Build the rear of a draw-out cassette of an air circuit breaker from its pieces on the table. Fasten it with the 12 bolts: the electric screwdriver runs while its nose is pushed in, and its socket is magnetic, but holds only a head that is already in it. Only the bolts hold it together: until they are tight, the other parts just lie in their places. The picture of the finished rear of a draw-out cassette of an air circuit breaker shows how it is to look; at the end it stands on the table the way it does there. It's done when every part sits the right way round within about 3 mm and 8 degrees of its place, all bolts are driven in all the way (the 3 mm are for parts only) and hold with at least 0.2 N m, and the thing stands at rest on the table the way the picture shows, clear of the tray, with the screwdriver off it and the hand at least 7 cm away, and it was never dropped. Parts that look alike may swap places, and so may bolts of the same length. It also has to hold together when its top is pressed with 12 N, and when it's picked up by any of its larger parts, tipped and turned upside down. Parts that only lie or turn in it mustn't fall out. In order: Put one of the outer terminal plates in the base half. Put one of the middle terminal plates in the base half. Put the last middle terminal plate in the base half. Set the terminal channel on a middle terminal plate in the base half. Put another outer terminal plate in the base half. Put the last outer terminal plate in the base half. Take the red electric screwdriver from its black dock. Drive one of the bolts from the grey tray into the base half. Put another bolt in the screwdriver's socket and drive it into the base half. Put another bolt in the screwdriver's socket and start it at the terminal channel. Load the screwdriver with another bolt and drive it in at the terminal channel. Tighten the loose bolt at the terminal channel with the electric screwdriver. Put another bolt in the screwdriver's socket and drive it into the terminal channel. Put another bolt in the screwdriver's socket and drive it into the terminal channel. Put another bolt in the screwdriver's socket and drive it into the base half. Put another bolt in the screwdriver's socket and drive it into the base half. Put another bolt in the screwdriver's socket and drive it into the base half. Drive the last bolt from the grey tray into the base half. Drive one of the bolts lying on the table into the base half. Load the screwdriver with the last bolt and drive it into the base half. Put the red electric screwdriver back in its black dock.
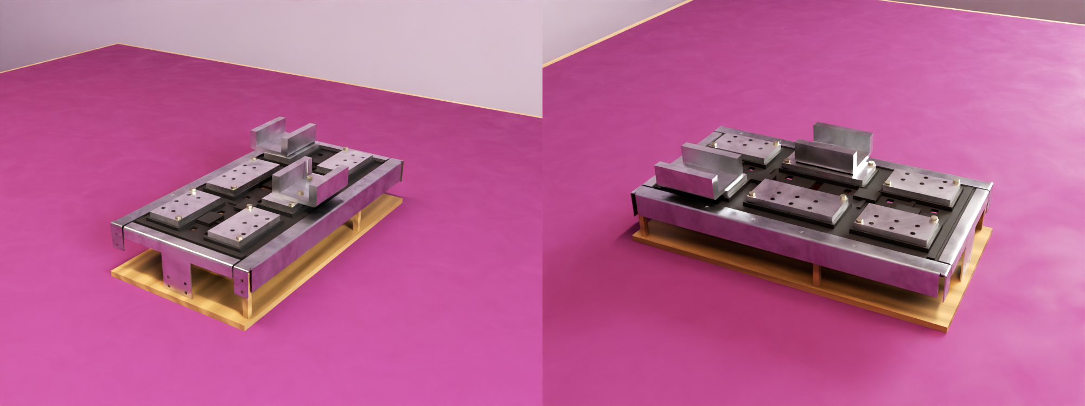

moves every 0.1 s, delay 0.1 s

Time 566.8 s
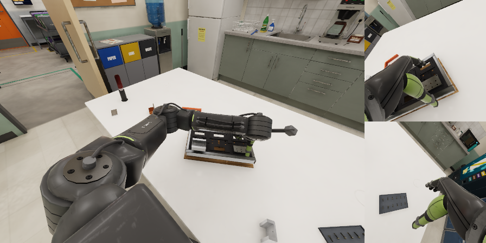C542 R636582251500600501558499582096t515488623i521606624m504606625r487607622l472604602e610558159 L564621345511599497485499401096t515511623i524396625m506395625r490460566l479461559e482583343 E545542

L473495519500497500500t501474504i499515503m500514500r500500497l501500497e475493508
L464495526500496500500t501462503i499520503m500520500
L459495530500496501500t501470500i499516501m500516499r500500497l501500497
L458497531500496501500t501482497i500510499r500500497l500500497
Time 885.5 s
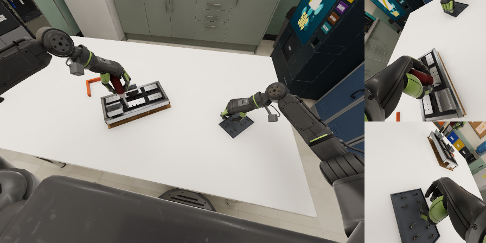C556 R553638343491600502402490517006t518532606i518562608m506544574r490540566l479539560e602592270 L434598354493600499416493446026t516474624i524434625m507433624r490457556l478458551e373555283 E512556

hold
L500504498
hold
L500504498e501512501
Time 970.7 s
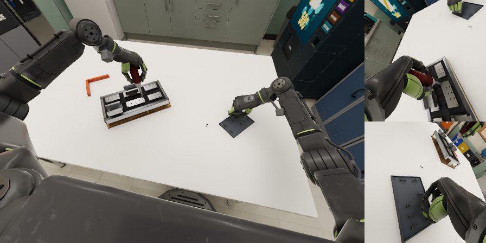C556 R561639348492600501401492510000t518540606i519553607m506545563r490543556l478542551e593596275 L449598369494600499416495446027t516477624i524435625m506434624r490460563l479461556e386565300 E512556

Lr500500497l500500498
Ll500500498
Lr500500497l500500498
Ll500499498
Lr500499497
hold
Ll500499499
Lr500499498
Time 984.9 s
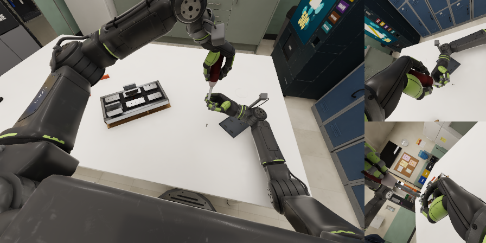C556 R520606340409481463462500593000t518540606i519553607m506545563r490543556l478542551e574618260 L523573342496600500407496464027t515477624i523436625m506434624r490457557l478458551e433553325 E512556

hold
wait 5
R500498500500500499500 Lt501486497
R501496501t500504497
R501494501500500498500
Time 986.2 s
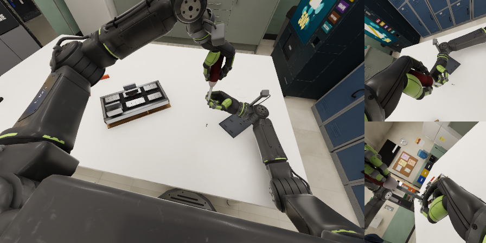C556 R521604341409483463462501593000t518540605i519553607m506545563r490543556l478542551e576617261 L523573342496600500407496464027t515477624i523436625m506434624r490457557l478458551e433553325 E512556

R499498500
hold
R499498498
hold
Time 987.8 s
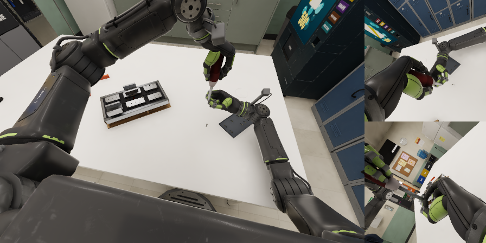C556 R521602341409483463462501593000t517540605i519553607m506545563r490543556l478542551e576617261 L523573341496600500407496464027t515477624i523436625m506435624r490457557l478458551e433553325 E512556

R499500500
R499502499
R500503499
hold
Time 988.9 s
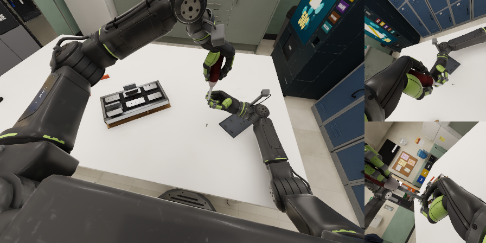C556 R521604341409483463462501593000t518540605i519553607m506545563r490543556l478542551e576617261 L523573342496600500407496464027t515477624i523436625m506434624r490457557l478458551e433553325 E512556

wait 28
Rt500504498
hold
hold
hold
hold
hold
R499500499t500503498i500497498
Rt500501500i500499500
Rt500499500i500501500
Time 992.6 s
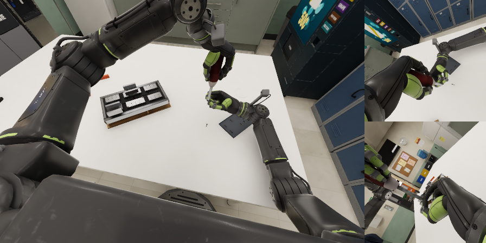C556 R520604341409483463462501593000t518540605i519553607m506545563r490543556l478542551e576617261 L523573342496600500407496464027t515477624i523436625m506434624r490457557l478458551e433553325 E512556

Rt500496500i500504500
Rt500495500i499505500 Lm500506498
Rt500496500i499506500m500500502r500499501l500499501
R500498499m500499506r500499504l500499504
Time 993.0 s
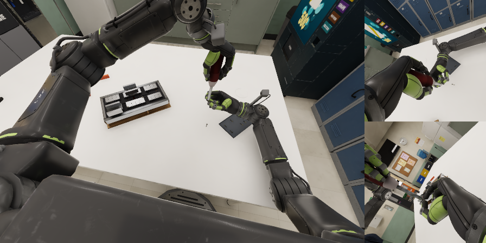C556 R520604341409483463462501593000t518536605i519557607m506545563r490543556l478542551e576617261 L523573342496600500407496464027t515477624i523436625m506434625r490457557l478458551e433553325 E512556

Rt500499501m500500506l500499503
Rm500500506r500499507l501499505
Rm500501504l501499504
Rt500499500m500500502r500499505l501499504
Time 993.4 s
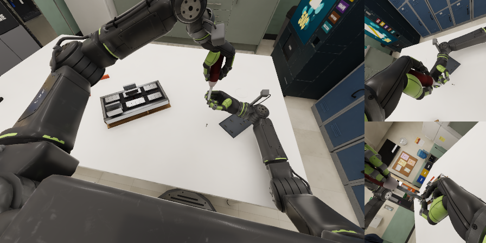C556 R521604341409483463462501593003t518534606i518560607m506544570r490541562l478540556e576617261 L523573342496600500407496464027t515477624i523436625m506434625r490457557l478458551e433553325 E512556

Rm500500502r500500502
R500499499m500500502r500500502
R501499499l500500501
R503500500t500502500i500498500m500500502
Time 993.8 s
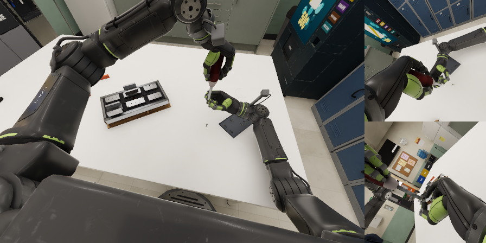C556 R521604341409483463462501593003t518534606i518560607m506544572r490541565l479539559e576617261 L523573342496600500407496464027t515477624i523436625m506434625r490457557l478458551e433553325 E512556

R507502502502500498500t500502499i500498499m500499501r500500499
R512504503506500496500t500504499i501497499m500500497r500500497l500500497 L499497499
R518507504515500492500t500504498i501496498m500500497l501500497 L494495501
R522510504523500487500t500502499i500498499m500500497r500500497 L486494504500499500500
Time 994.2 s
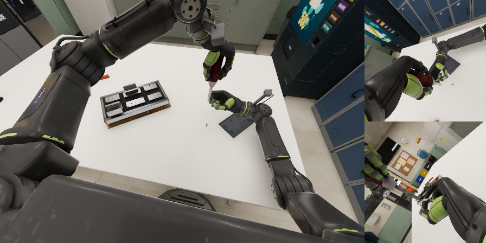C556 R525606343408490462462496593000t518536605i519558607m506544572r490541564l479539558e577616263 L523573342496600500407496464027t515477624i523436625m506434625r490457557l478458551e433553325 E512556

R523511504531498482500t499498501i499502501m500500502r500500502l500500502 L473496507500498500500
R523511503536496479500t500495502i499505502r500500502l500500502 L461498509500498500500m500507498
R523512502537492478500i499504502e516479517 L453501511500497500500
R522514500537489477500t500496501i499503501m500500502r500500501l500500501 L450503512500497500500
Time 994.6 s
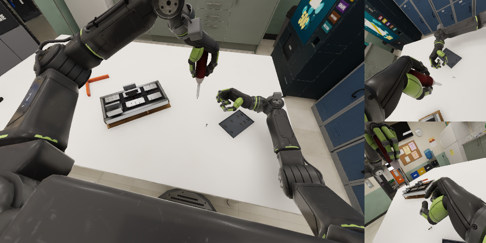C556 R535613345413533464453466582002t518535606i518559607m507544573r490540565l479539559e581610268 L510572345496600500408496461027t515477624i523436625m506434625r490457557l478458551e424554323 E512556

R521517500535486476500i500502500 L450504512500497500500e461504484
R520518499534483475500 L450503512500497501500
R520519499531480474500 L449503512500498501500
R518521499528478473500 L448506513499498500500
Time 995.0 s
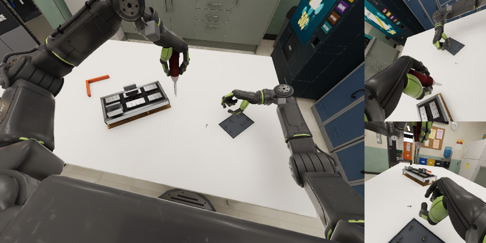C556 R546624345441577476423455546006t518532607i518562608m507544574r490540566l479539559e587601274 L488576351496600500410496457027t515477624i523436625m506435625r490457557l478458551e407557317 E512556

R516521500525476473500 L449504513500497500500
R513521499522477474500 L450504513500497500500
R511518499517481478500 L450504513500498500500
R508514498511486483500 L450505513500498501500t501486497
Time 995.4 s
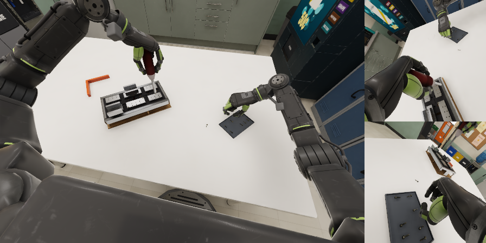C556 R554634346482598494402482504006t518532607i518562608m507544574r490540566l479539559e589595278 L466578357496600499411496454027t515477624i523436625m506435625r490457557l478458551e393559307 E512556

R505508499506492490500 L451506513500497501500
R503504499503496496500 L450508513500497501500
L451509512500497500500
L454510511500497501500
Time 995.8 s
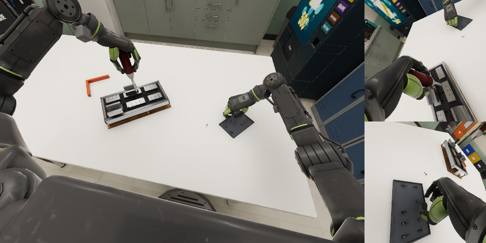C556 R556638346495600500400495492006t518532607i518562608m507544574r490540566l479539559e590594278 L444582364496600499413496450027t515477624i523436625m506435625r490457557l478458551e384560299 E512556

L460513510500497501500i499507498
L468515508
L481515504500499500500
L491512501e496500496
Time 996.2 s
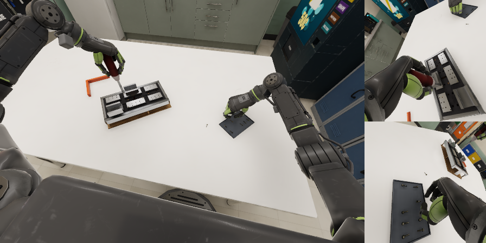C556 R556638346495600500400495492006t518532607i518562608m507544574r490540566l479539559e590594278 L428589368496600499415496447027t515477624i523436625m506435625r490457557l478458551e380561293 E512556

Re501500502 L498508500
L500502499e500501500
L502498499
R500501498 L502501498
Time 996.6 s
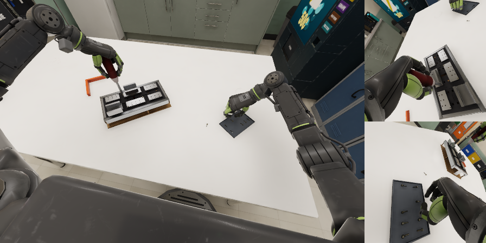C556 R556636346495600500400495492006t518532607i518562608m507544574r490540566l479539559e590593279 L426591369496600499415496447027t515477624i523436625m506435625r490457557l478458551e379559292 E512556

hold
R501499499500500499500
hold
R500499499500500500500
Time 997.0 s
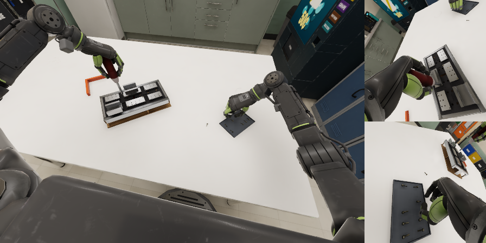C556 R556636346495600500400496492006t518532607i518562608m507544574r490540566l479539559e590593279 L427591369496600499415496447027t515477624i523436625m506435625r490457557l478458551e379559292 E512556

hold
hold
hold
hold
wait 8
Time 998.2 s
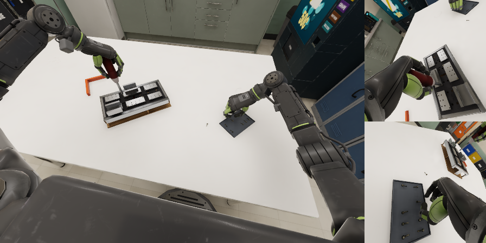C556 R556636346495600500400495492006t518532607i518562608m507544574r490540566l479539559e590593279 L427591369496600499415496447027t515477624i523436625m506435625r490457557l478458551e379559292 E512556

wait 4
Lm500507497
hold
hold
Lm499507497
hold
hold
hold
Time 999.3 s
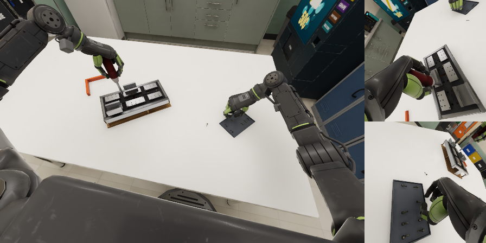C556 R556636346495600500400495492006t518532607i518562608m507544574r490540566l479539559e590593279 L427591369496600499415496447026t515477624i523436625m506435625r490457557l478458551e379559292 E512556

hold
hold
hold
hold
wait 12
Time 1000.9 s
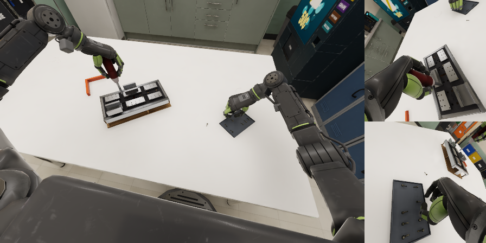C556 R556636346495600500400495492006t518532607i518562608m507544574r490540566l479539559e590593279 L427591369496600499415496447026t515477624i523436625m506435625r490457557l478458551e379559292 E512556

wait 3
L501498499
L502500500
L502501501
L502501501t500486497
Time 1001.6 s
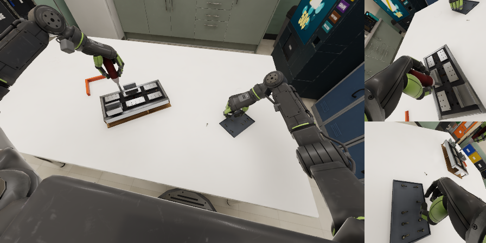C556 R556636346495600500400495492006t518532607i518562608m507544574r490540566l479539559e590593279 L427592369496600499415496447026t515477624i523436625m506435625r490457557l478458551e379559292 E512556

L502500500
L502500499
L501501499
L501501499
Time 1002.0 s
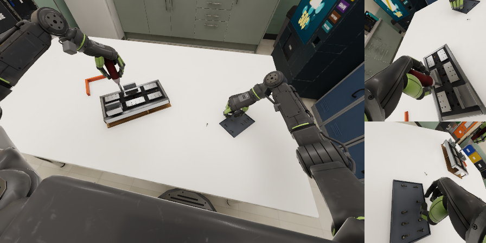C556 R556636346495600500400495492006t518532607i518562608m507544574r490540566l479539559e590593279 L427593370496600499415496447026t515477624i523436625m506435625r490457557l478458551e380560292 E512556

L501501499
L501498499
hold
L501498499
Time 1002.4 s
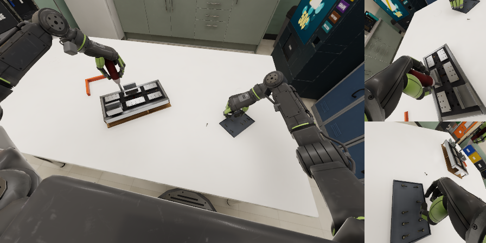C556 R556636346495600500400495492006t518532607i518562608m507544574r490540566l479539559e590593279 L427593370496600499415495447026t515477624i523436625m506435625r490457556l478458551e380560293 E512556

hold
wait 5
L502498499
L503498499
hold
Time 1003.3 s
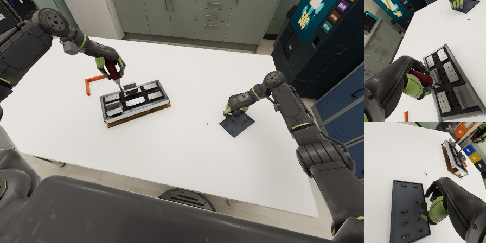C556 R556636346495600500400495492006t518532607i518562608m507544574r490540566l479539559e590593279 L428593370496600499415495447026t515477624i523436625m506435625r490457556l478458551e380560293 E512556

L501498500
L500498499
L499498499
L500498498
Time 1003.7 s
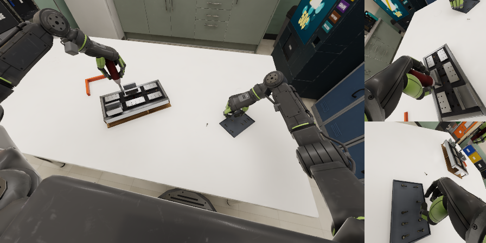C556 R556636346495600500400495492006t518532607i518562608m507544574r490540566l479539559e590593279 L428594370496600498415495447026t515477624i523436625m506435625r490457556l478458551e380560293 E512556

L500498497
L501498497
L502499498
L503499499
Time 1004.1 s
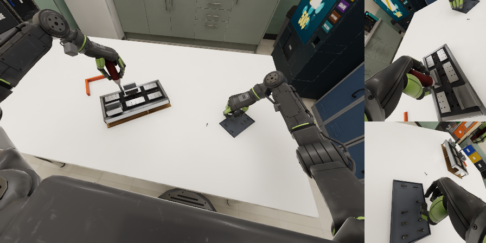C556 R556636346495600500400495492006t518532607i518562608m507544574r490540566l479539559e590593279 L428594369496600499415496447026t514477624i523436625m506435625r490457556l478458551e380560292 E512556

L503499500
L501499500
L500499500
hold
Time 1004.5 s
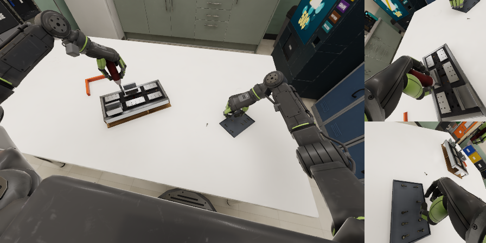C556 R556636346495600500400495492006t518532607i518562608m507544574r490540566l479539559e590593279 L428595370495600498415495447026t514477624i523436625m506435624r490457556l478458551e380561293 E512556

L500498498
hold
hold
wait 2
Le508522505
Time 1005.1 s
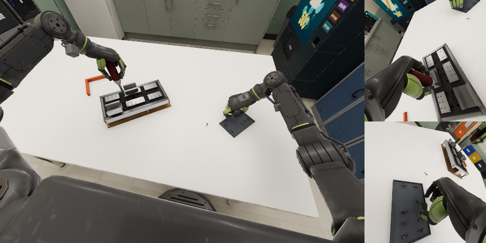C556 R556636346495600500400495492006t518532607i518562608m507544574r490540566l479539559e590593279 L428595370496600499415496447026t514477624i523436625m506435624r490457556l478458551e380561292 E512556

hold
hold
L501498499
hold
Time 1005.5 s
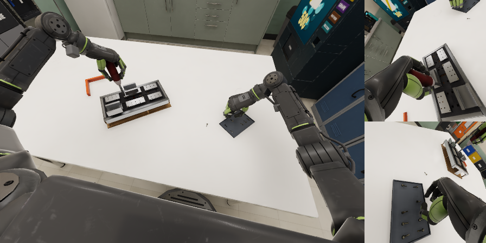C556 R556636346495600500400495492006t518532607i518562608m507544574r490540566l479539559e590593279 L428596370496600498415496447026t514477624i523436625m506435624r490457556l478458551e381567293 E512556

hold
hold
hold
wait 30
L500497499
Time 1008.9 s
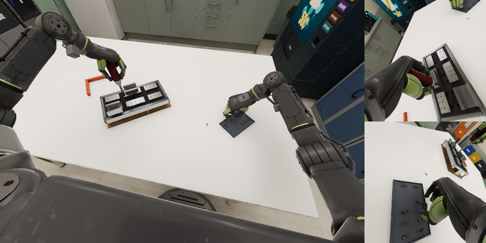C556 R556636346495600500400495492006t518532607i518562608m507544574r490540566l479539559e590593279 L428596370496600499415496447026t514477624i523436625m506435624r490457556l478458551e381567293 E512556

L500496499
hold
L500497499
L500498499
